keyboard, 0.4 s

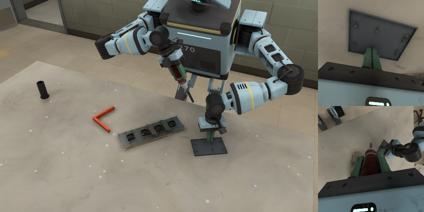R 94 678 1025, 46 86 -21, 71 -50 -50, 36. L 229 905 853, 1 100 0, -99 1 -10, 2. Base. Camera 921, 0 64 77, 100 0 0

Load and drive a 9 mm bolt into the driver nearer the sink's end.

R> x10 L> a1 r42 w7 i1 e6 j2 x2
